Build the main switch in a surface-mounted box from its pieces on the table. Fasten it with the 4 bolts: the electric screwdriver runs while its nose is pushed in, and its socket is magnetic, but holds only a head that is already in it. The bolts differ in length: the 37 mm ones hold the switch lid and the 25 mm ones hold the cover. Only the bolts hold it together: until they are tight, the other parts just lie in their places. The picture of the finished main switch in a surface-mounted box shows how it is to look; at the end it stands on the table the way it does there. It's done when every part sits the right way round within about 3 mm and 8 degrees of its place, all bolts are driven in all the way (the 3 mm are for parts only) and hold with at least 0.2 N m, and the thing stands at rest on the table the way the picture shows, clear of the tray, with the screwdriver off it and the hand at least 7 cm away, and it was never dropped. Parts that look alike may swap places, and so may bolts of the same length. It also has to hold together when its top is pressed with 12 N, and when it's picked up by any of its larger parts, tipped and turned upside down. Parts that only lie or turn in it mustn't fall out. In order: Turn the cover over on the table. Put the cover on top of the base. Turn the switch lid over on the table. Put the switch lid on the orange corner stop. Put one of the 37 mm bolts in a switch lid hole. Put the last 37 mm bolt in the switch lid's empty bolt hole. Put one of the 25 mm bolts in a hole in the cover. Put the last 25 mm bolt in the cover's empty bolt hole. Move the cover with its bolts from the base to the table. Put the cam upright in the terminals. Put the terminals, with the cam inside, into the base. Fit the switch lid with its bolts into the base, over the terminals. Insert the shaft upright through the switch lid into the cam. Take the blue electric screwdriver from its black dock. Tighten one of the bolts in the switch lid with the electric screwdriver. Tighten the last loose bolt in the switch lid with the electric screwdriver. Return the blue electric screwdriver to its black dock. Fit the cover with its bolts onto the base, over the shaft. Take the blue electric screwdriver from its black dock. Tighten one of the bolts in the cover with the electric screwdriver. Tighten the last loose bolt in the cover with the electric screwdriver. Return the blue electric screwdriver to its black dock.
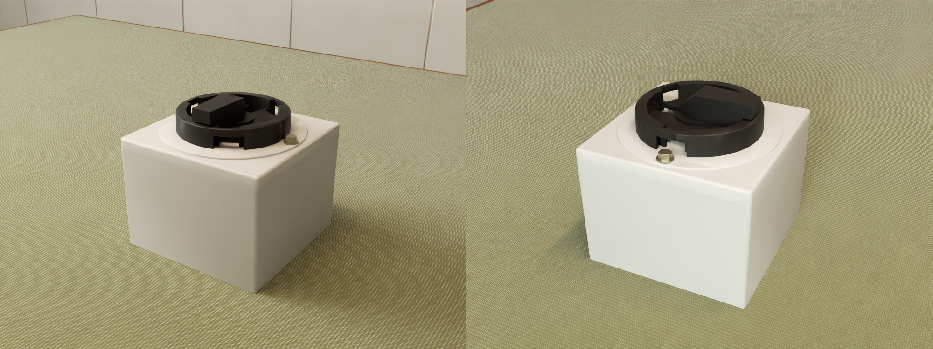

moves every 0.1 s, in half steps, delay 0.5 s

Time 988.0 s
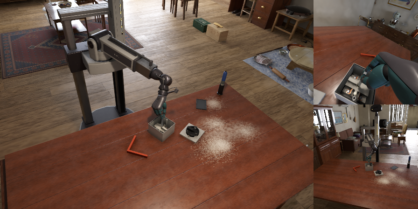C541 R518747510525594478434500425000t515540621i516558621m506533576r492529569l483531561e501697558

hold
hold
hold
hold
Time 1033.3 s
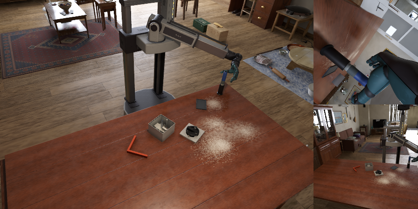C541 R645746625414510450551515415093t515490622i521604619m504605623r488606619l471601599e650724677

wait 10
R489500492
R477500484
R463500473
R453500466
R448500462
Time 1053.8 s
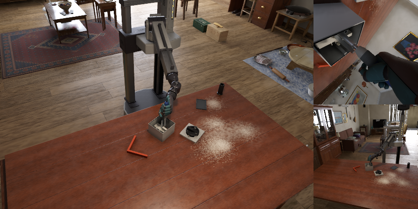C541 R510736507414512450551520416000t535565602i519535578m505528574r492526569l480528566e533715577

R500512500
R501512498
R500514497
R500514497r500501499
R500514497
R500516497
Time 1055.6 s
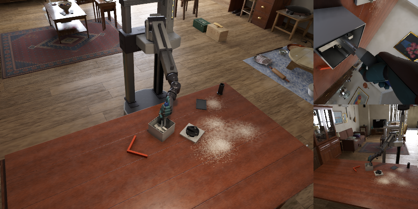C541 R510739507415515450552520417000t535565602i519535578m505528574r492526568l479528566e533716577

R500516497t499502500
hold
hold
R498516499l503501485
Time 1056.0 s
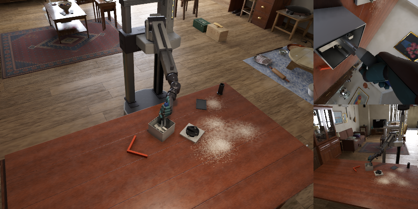C541 R510739507415515450552519417000t535566600i519535578m505528574r491526568l479528566e533716577

Rt498502499r501500499
R500516497
R498516496
hold
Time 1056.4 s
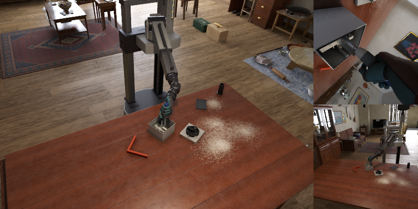C541 R510739507415515450552519417000t535565602i519535578m505528574r491526568l479528566e533716577

R498516499
R500516497r500501499
hold
Rl504501485
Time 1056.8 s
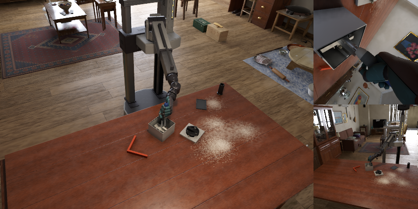C541 R510739507415515450552519417000t535565602i519535578m505528574r492526568l479528566e533717577

Rt499501499
R496514499t499500500r499500499l504501484
hold
Rr499499499
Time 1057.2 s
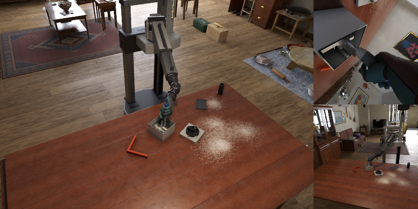C541 R510740507415515449553519417000t535565602i519535578m505528574r492527569l479528565e533717577

R498508499
R498502499499500509500
R498496496r500500499l504502485
R498492499
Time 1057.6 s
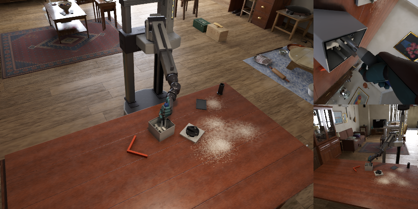C541 R510740507415515450552519417000t535564602i519534578m505528574r491527568l479528565e533717577

hold
hold
R500502497r501500499
Rl503501485
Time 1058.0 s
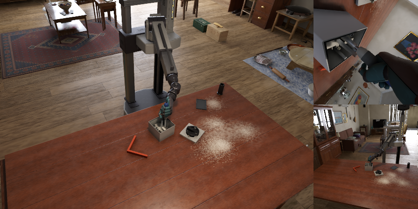C541 R510739507414514450552520417000t535564602i519534578m505528574r491526568l479528565e533716577

hold
hold
Rl502501485
R500500497
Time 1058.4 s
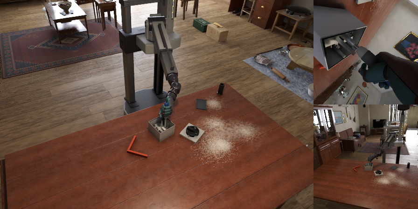C541 R510738507414512450551520416000t535564602i519534578m505528574r491526568l480528565e534716577

R500498497r499500500
R500496497l503502486
R500494500
R500494500
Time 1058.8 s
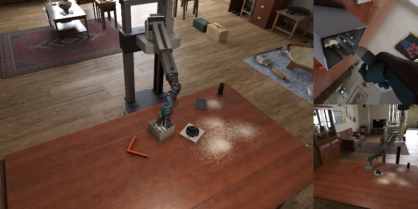C541 R510738507414512450551520416000t535564602i519534578m505528574r492526568l480528565e534716577

R500492500
R498492499t499502499
R498492499
R498494499
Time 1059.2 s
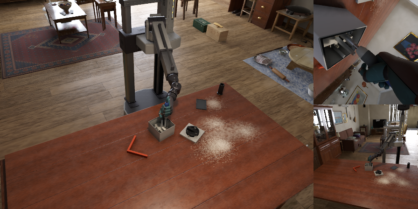C541 R510738506414511450551520416000t535564602i519534578m505528574r491526568l480528565e534716577

R500496500
Rt499502499
Rt499503499r500500499
hold
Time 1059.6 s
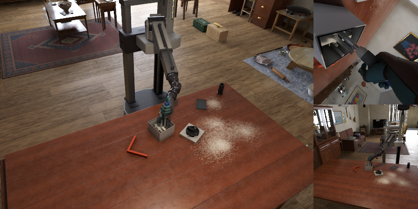C541 R510736506414511450551520416000t535564602i519534578m505528574r491526568l480528565e534715577

Rt498503498
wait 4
Rr501500499
hold
hold
hold
Rl502502487
Rr499500500
hold
Rt498503499
Rr500499499l502501486
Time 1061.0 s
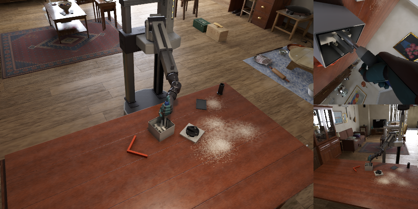C541 R510736506414511450551520416000t535565602i519534578m505528574r492526568l480528565e534715577

hold
hold
Rr500500499
Rt498503498
hold
hold
hold
Rt497503498
hold
hold
Rt498503498
hold
Rr500501500
hold
hold
Rr500500499
Rt498502498
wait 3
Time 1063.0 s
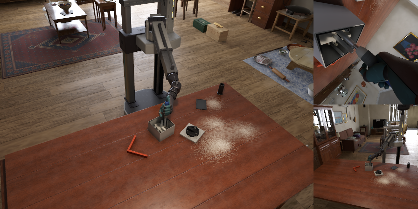C541 R510736506414511450551520416000t534565601i519534578m505528574r492526568l480528565e534715577

Rt499502499
hold
hold
hold
Rr500499499l502501485
hold
hold
hold
Rt499502500r500500499
hold
hold
Rt498503499
hold
hold
Rt498503498
Rl503502485
Rr500501500
Rt498503498
hold
hold
hold
hold
Rt498503498r500500499
Rl502501486
Rr500499499
Rt498502498
hold
Rt498502498
Rr499500499
hold
hold
hold
Rt498502499
Rr500500499
hold
Rt498502500
Rr501500500
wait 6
R500494500
R502482501501500498500r499501499
R503466500501500496500t499503498
R502444497502500494500
R505434484502498494500r500500499
R514452451
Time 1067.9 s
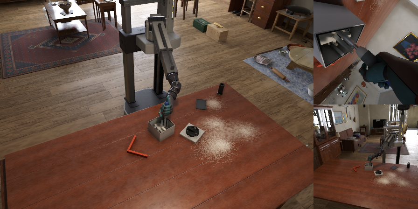C541 R510735506414511450551520416000t534565602i519534578m505528574r492526569l480528565e534714577

R512474422
R491492414499502502500
R462498436498502503500t498502498
R439500485498500503500r500499499
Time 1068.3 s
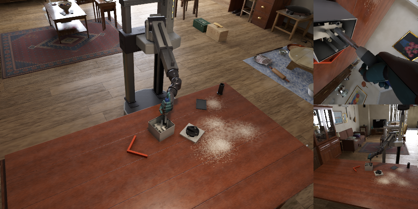C541 R511724504415514449552519417000t535565602i519534578m505528574r491527568l480528565e534705576

R432500530
R451500541
R472500529500500500500
R489500512
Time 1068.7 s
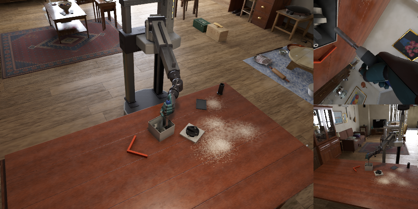C541 R509722490414512451551520416000t535565602i519534578m505528574r491527568l480528565e533703561

hold
hold
hold
Rt499502500
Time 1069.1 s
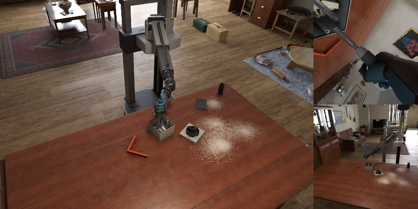C541 R498723496414511450551519416000t534566601i519534578m505528574r492526568l480528565e524704567

Rr500500499
Rr500500499
Rr500501500
Rr500501500
Rr501500500
Rr500499500
hold
Rt499503498
Rr500500499
hold
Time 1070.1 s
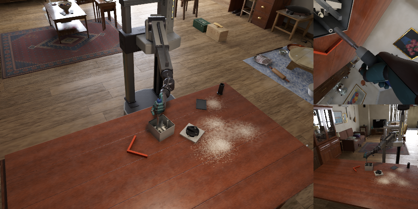C541 R498723496414511450551520416000t535565602i519534578m505528574r492526568l480528565e524704568

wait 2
R502502501
R505512504503502500500
R508524503504502498500t498502498
R506536502
R503538500
R501532498
R501520498
Rt499502499
hold
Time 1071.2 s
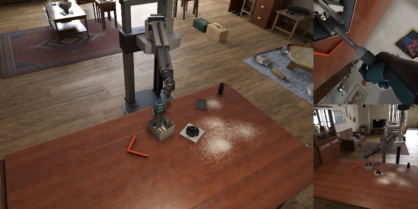C541 R499726497414512451550520416000t535566602i519534578m505528574r492526568l480528565e525707568

Rr499501499
hold
hold
Rr500500499
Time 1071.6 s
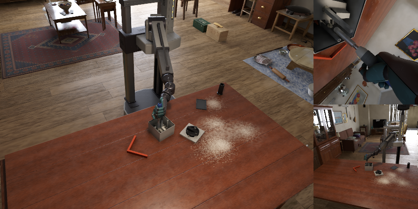C541 R499732496414512451550520416000t535566601i519534578m505528574r492526568l480528565e525711567

hold
hold
hold
hold
Rt499501500
Rr500499499
hold
hold
Rt499502499
hold
hold
Rr501500499
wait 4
Rr499500500
hold
R498502499
R494508498
R494510498501498498500
R496508499
R498506499
R500504500
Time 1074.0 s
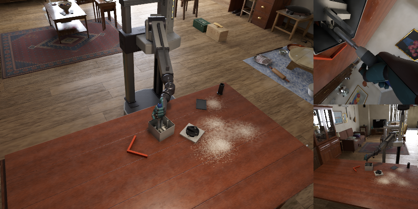C541 R499732496414512451550521416000t535565602i519534578m505528574r491526568l480528565e525711567

R500502500t499503498
hold
Rr500500499
hold
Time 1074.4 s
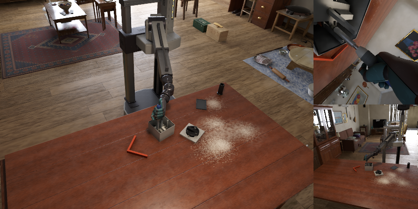C541 R498734496414512450551521417000t535565602i519534578m505528574r491526568l480528565e524713567

hold
Rt499502499
R500500500
R500502500
R500504500
hold
R501504498
R501504498
R500504500r501500499
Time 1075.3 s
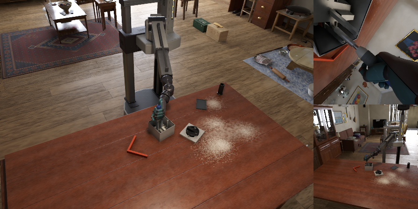C541 R498735496414512450551521417000t535566602i519534578m505528574r492526568l480528565e523713567

R500506500
R501508498
R501508498
R500508500
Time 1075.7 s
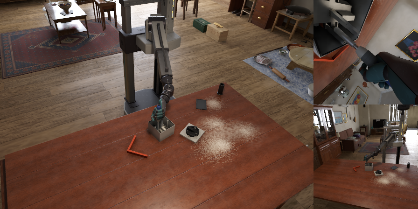C541 R498736496414512450551521417000t535566602i519534578m505528574r491526568l480528565e524714567

hold
R500506497500500503500r499500500
hold
Rt499501499
